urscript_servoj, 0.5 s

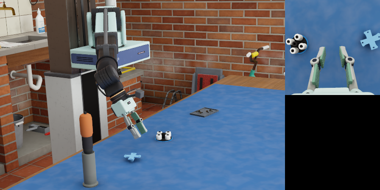R joints 53 77 95 84 30 -66 116, 538 -472 823, 49 11 -86, 5 -99 -9, 34. Torso joints 677. Base. Camera 1461 -1806 1379, -54 80 -25, 83 55 -4
servoj([0.9221, 1.3398, 0.095, 0.084, 0.5263, -1.1542, 2.0214])
rq_move(166)
set_torso([0.677])
set_base([0.000, 0.000, 0.0000])

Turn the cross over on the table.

servoj([1.1295, 1.2745, 0.155, 0.145, 1.0181, -1.3505, 1.3635])
